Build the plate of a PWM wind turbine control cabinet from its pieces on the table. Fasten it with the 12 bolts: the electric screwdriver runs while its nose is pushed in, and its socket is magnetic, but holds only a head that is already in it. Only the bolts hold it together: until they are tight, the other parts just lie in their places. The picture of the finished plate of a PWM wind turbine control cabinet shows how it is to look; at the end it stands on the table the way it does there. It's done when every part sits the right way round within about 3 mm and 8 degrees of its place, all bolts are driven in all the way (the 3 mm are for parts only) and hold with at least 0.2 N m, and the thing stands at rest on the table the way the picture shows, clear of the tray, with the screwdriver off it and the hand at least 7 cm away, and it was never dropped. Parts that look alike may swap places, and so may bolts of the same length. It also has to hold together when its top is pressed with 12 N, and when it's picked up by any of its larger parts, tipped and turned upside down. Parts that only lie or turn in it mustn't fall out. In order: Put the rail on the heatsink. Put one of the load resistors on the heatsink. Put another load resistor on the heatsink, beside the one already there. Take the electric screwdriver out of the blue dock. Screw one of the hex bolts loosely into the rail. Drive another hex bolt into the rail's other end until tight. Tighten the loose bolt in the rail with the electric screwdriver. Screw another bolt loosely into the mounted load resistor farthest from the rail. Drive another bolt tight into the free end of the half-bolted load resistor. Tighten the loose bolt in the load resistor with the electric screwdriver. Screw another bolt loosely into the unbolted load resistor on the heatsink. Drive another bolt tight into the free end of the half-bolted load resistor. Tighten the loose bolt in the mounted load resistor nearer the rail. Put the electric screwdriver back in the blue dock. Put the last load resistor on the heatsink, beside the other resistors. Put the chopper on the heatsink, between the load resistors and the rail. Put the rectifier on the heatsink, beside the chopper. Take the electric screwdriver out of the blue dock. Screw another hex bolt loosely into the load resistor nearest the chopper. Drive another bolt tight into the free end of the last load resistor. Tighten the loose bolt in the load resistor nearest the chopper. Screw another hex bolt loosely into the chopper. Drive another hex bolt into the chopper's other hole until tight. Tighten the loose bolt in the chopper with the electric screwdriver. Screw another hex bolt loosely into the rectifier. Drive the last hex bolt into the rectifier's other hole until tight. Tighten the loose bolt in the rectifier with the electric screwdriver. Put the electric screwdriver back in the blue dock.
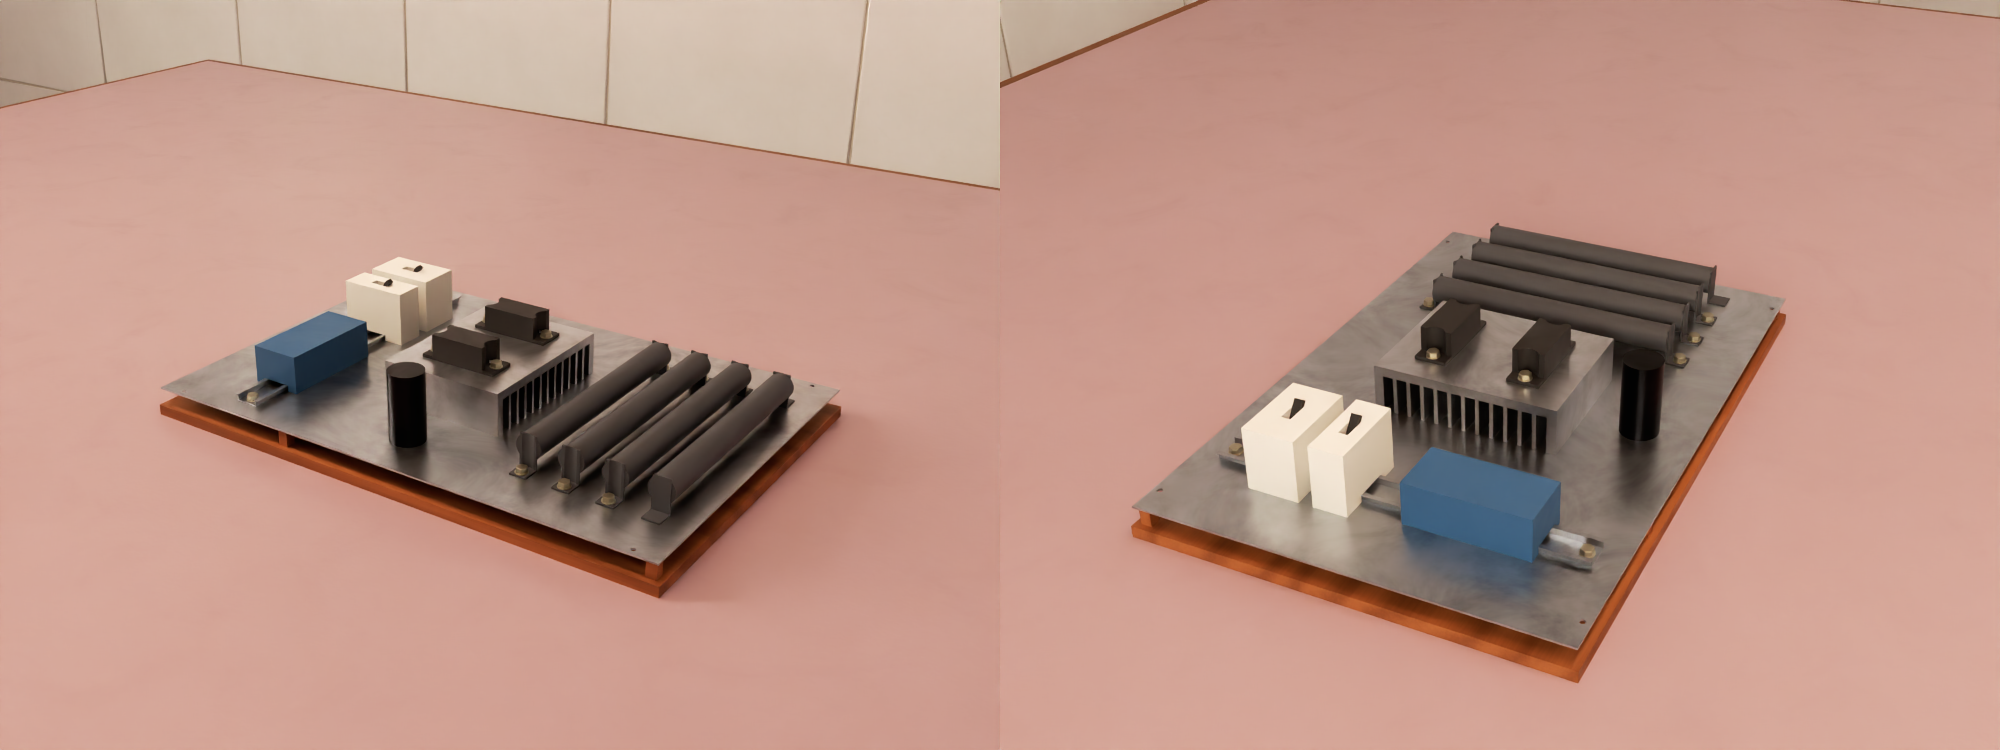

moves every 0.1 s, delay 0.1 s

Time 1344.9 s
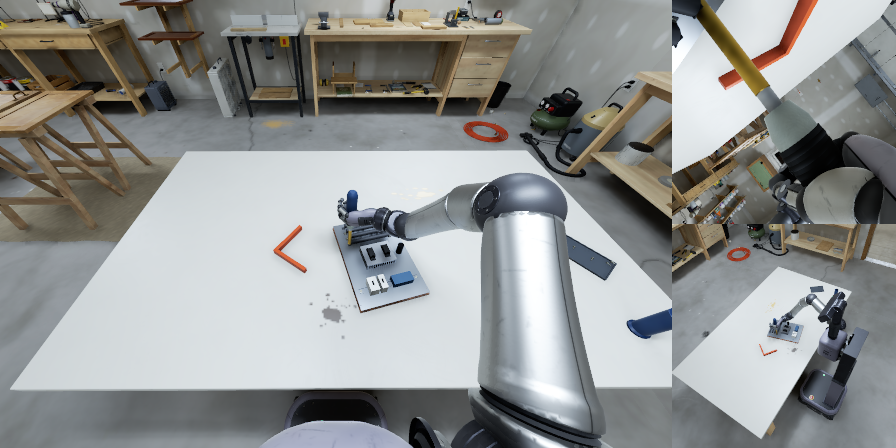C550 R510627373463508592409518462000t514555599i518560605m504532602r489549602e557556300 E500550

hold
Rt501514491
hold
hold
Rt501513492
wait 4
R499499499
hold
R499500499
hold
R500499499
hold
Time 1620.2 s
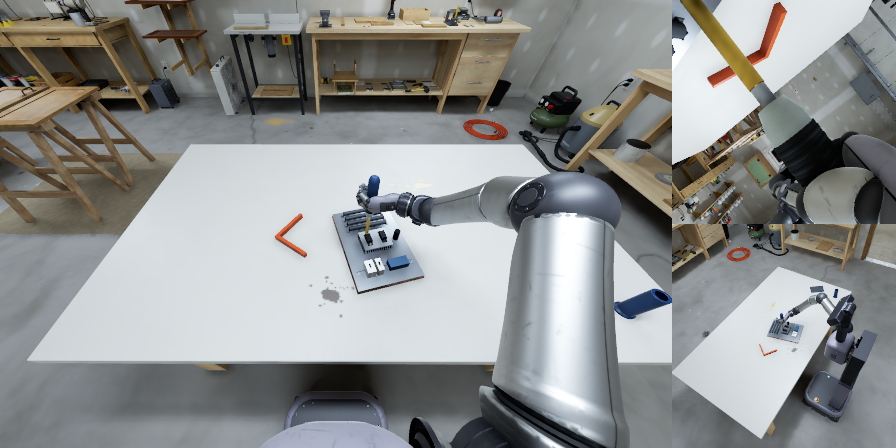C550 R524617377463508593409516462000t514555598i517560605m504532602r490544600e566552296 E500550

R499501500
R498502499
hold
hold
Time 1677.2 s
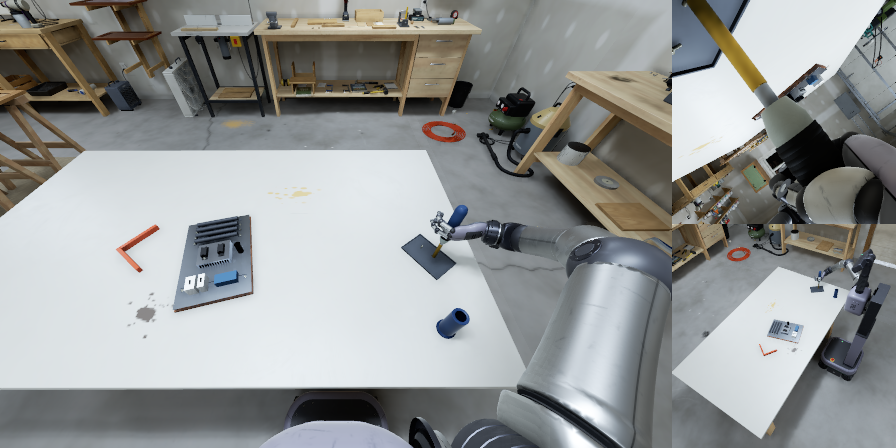C550 R577629362457508590412518456000t514555598i517560605m504532601r490544600e589568285 E500550

R489498512500525500500
R489498512500525500500
R489498512500525500500
R490498511499525500500
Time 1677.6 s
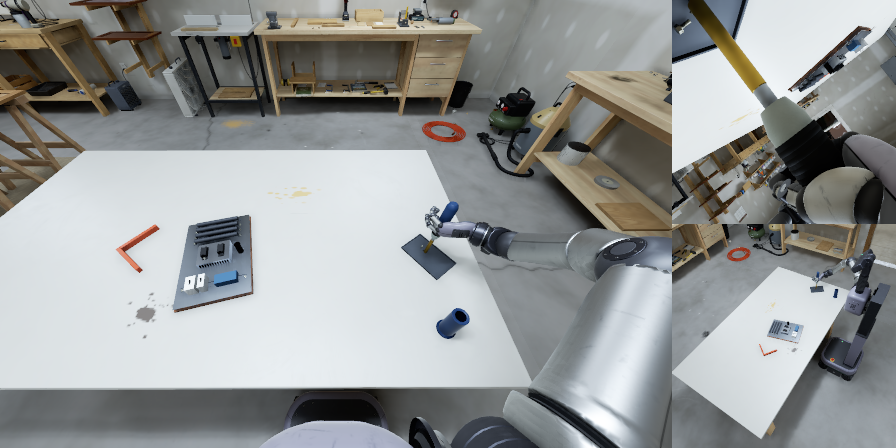C550 R575629366482507598404518481000t514555598i517560605m504532601r490544600e592563281 E500550

R489498510499525500500
R489499510499525500500
R488499509499525500500
R489499509499522500500
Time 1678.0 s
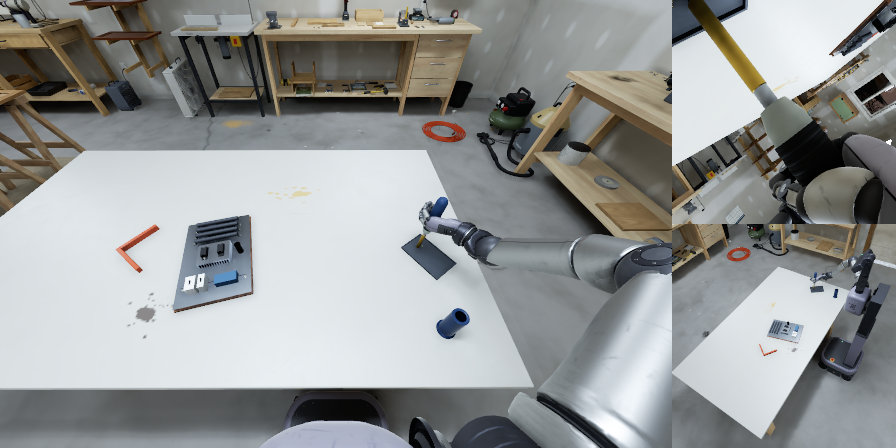C550 R573628371510506599402518509000t514555598i517560605m504532601r490544600e594562278 E500550

R491499508499519500500
R495499509499513500500
R499499509
R502499509e498504504
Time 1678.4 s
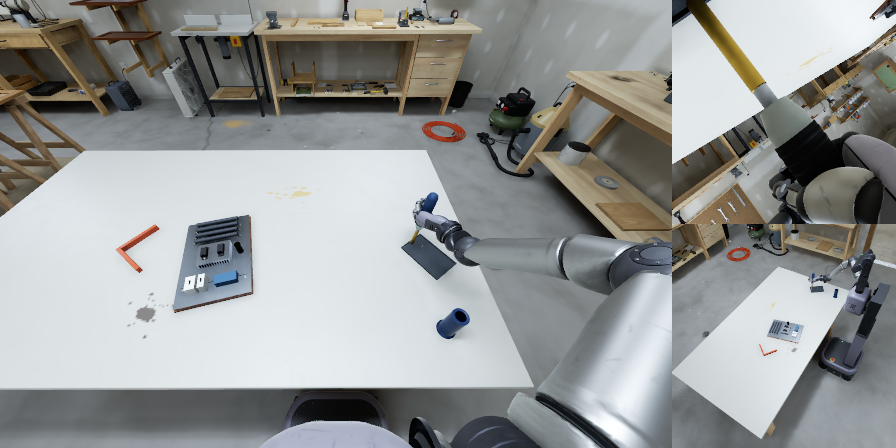C550 R571628374531507595406518530000t514555598i517560605m504532601r490544600e593562279 E500550

R504499508
R505500506
R505499505
R505499505
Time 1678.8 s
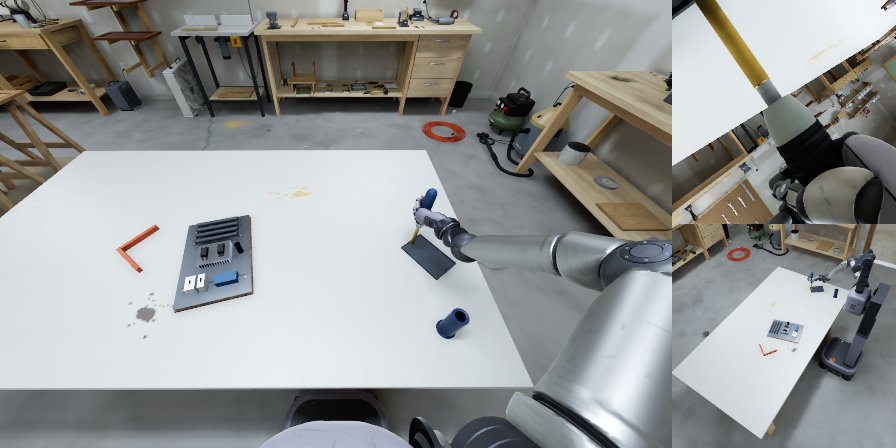C550 R572629376534507594407518532000t514555598i517560605m504532602r490544600e593564280 E500550

R505499505
R505499505
R506499504
R506499504
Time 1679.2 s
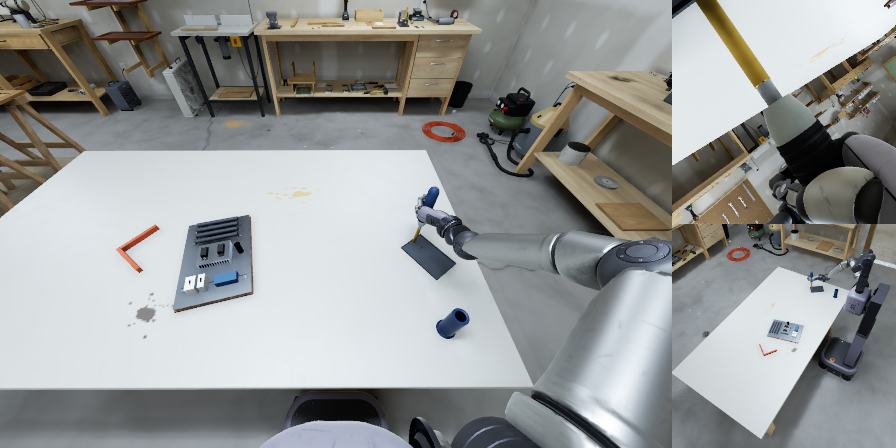C550 R574629378534507594407518532000t514555598i517560605m504532602r490544600e592564281 E500550

R506499504
R505499505
R505499505
R506499505
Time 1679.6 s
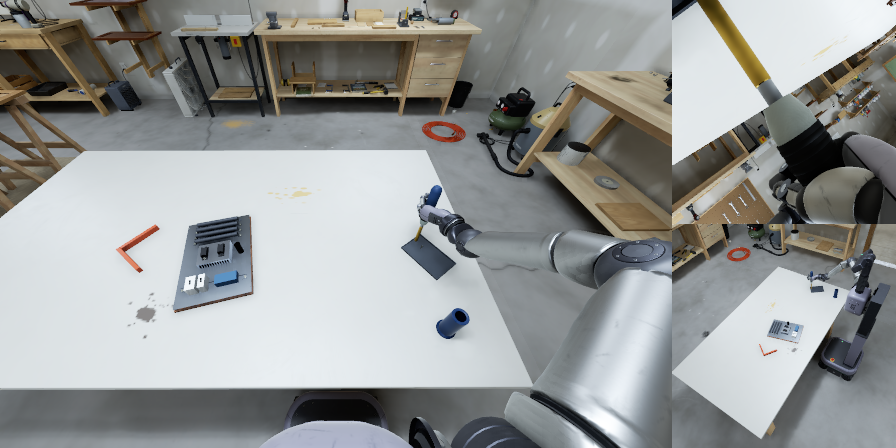C550 R576629379534508594407518532000t514555598i517560605m504532602r490544600e592565281 E500550

R506499504
R506499504
R505499504
R504499504
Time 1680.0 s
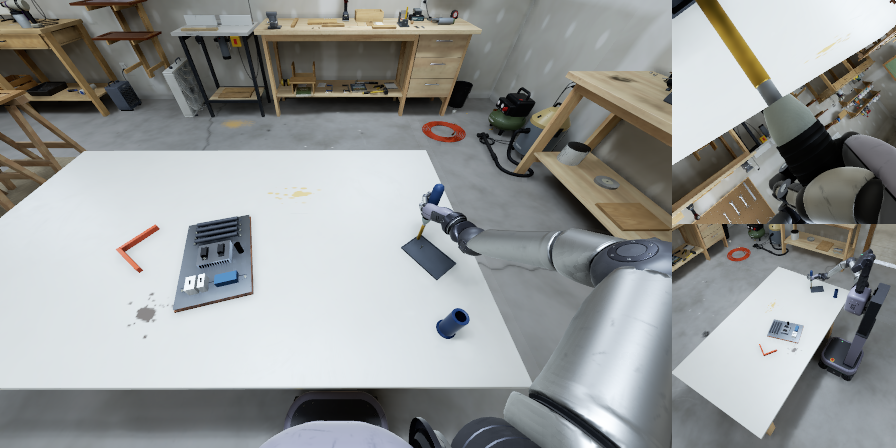C550 R578629381534507594407518532000t514555598i517560605m504532602r490544600e592565282 E500550

R503499503
hold
hold
hold
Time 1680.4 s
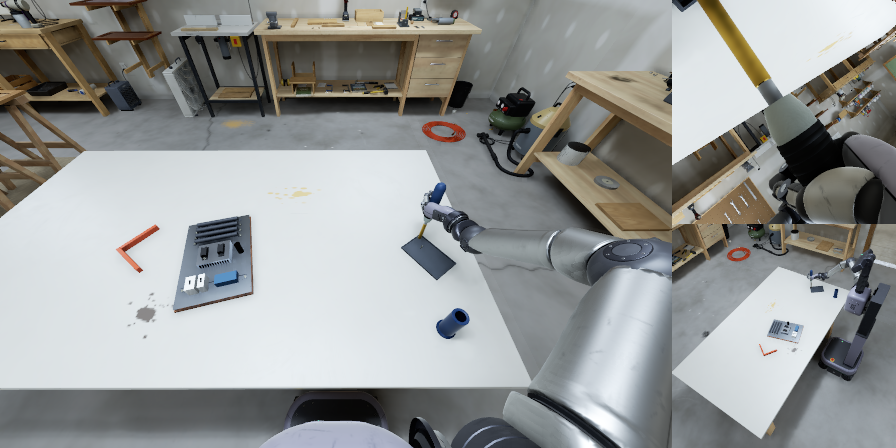C550 R579629382534508594407518532000t514555598i517560605m504532602r490544600e592566282 E500550

hold
hold
hold
hold
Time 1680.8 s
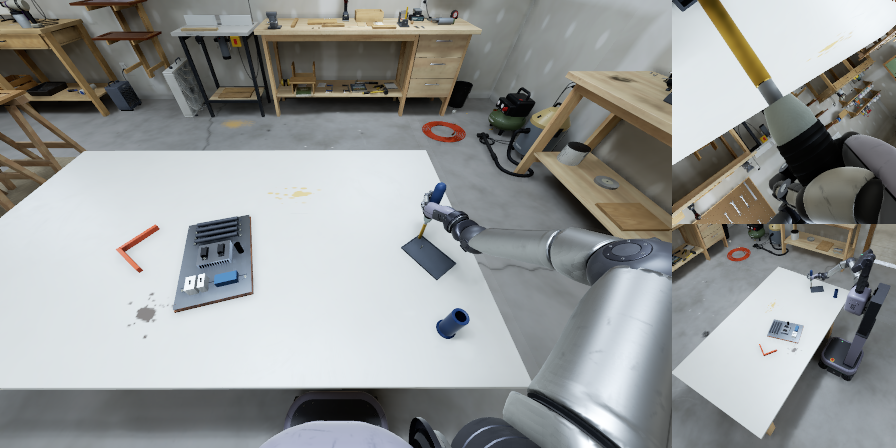C550 R580629382534508594407518532000t514555598i517560605m504532602r490544600e592566282 E500550

hold
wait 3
R499498499
R499497499500500499500
R498496499
